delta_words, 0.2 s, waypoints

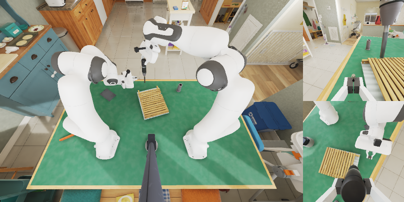R -58 521 650, -42 84 -35, -50 10 86, 36. L -153 739 680, 96 14 26, 26 0 -96, 2. Head 0 60. Camera 1656, 0 87 50, 100 0 0

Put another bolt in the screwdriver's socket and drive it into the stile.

R left 35 up 27 away 24 tipaway 3 cw 1 tipleft 4 close 10 L right 0 close 2 E500500
